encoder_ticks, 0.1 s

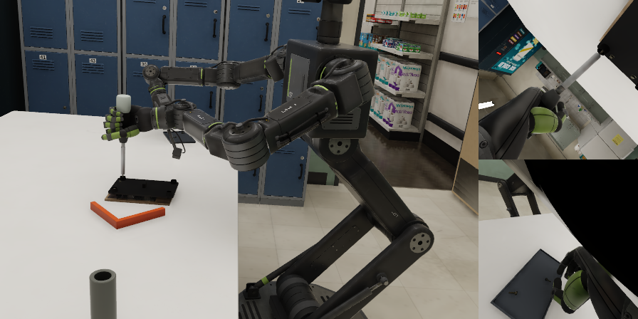R joints 56 56 -47 50 98 -112 -108, 415 -466 39, -17 -5 -98, -26 96 0, 0, tips 18 36 106, 19 58 108, 6 43 74, -10 40 66, -21 39 59. L joints 64 22 -81 96 -14 -66 -12, 639 52 172, 86 50 -5, -49 86 17, 0, tips 35 -63 103, 20 -37 69, 6 -36 70, -9 -30 66, -21 -29 65. Torso joints 345. Base. Camera 553 1269 507, -22 -92 -31, -98 21 7
2684,2681,1511,2621,3159,773,814,0,18,36,106,19,58,108,6,43,74,-10,40,66,-21,39,59,2779,2294,1130,3143,1888,1297,1913,0,35,-63,103,20,-37,69,6,-36,70,-9,-30,66,-21,-29,65,345,0,0,2048

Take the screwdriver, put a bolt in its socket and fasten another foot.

2684,2682,1511,2622,3159,773,814,0,18,36,106,19,58,108,6,43,73,-10,40,65,-21,39,59,2779,2293,1131,3145,1892,1294,1910,0,35,-64,102,21,-45,58,6,-44,53,-11,-42,50,-23,-41,46,345,0,0,2048
